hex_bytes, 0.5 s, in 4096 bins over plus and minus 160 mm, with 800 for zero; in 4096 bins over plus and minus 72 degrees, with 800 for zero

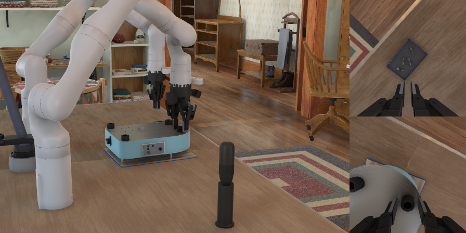R 22 450 1744, 0 100 0, 70 0 -71, 42. L -76 469 2174, 0 100 0, -44 0 -90, 12. Camera 565, 0 24 97, 100 -1 0

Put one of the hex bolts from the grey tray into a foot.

8077FF77B80080080082380E804781800800800DC2
